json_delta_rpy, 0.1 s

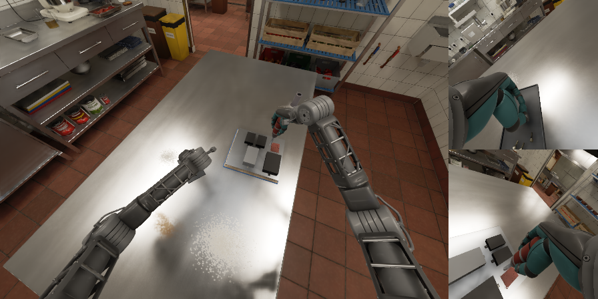R 656 -235 956, -4 1 -100, 98 20 -4, 27, tips 14 24 124, 23 66 125, 6 66 125, -10 43 55. L 576 171 775, 1 1 -100, -62 -79 -2, 0, tips 18 -39 106, 19 -52 108, 7 -44 68, -10 -42 61. Base. Head 0 58. Camera 228 0 1476, 52 0 -85, 0 -100 0

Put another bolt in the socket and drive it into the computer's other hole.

{"right": {"grip": 0.13}, "left": {"position": {"x": -4.1, "y": 0.0, "z": 0.0}, "rotation": {"roll": 0.0, "pitch": 0.5, "yaw": -3.0}}}
